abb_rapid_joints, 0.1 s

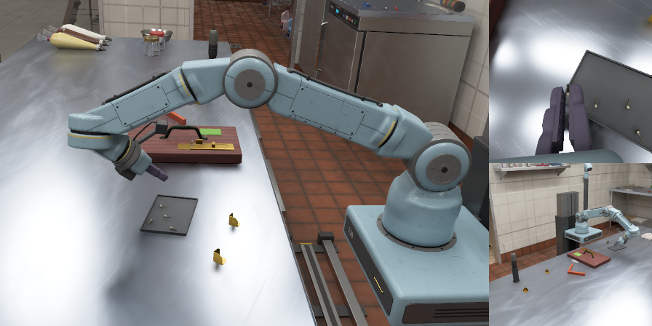R joints 7 65 4 54 -76 134 -75, 610 -128 70, -69 -32 -65, -42 91 0, 6. Torso joints 431. Base. Camera 570 882 586, -13 -89 -43, -99 11 7
MoveAbsJ [7.2,65.1,4.0,53.8,-75.5,134.0,-75.2], vmax, fine, tool0;
g_MoveTo 6.1;
Set_torso [431.1];
Set_base [0.0,0.0,0.0];

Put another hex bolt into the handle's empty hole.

MoveAbsJ [10.4,64.3,4.2,51.4,-72.0,136.0,-72.7], vmax, fine, tool0;
g_MoveTo 0.2;
